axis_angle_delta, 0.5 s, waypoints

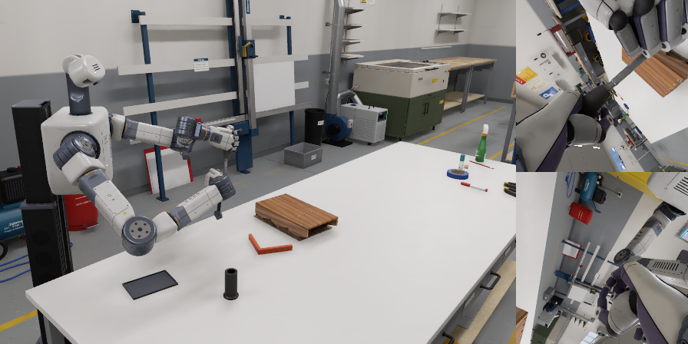R 561 -39 209, 57 79 -25, -81 59 0, 0, tips 18 41 106, 19 53 108, 7 43 70, -10 41 62, -22 40 56. L 607 27 345, 60 75 -26, -73 65 19, 0, tips 35 -64 103, 20 -39 66, 6 -37 66, -9 -32 64, -22 -30 63. Base. Camera 429 -1643 815, 15 93 -33, 99 -15 3

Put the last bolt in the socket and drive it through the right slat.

right position: -0.1 0.0 0.1; rotation: -0.37 -0.92 0.11 0.1; thumb: 0.0 0.1 0.0; index: 0.0 0.0 0.0; middle: -0.1 0.0 0.0; ring: 0.0 0.0 0.0; little: 0.1 0.0 -0.1
left position: -0.1 0.0 0.1; rotation: -0.97 0.26 0.02 0.3; thumb: 0.0 -0.1 0.0; index: 0.0 -0.6 -0.8; middle: -0.1 -0.8 -0.5; ring: -0.2 -1.0 -0.8; little: -0.1 -1.1 -1.5
base: 1.6 1.4 -0.4
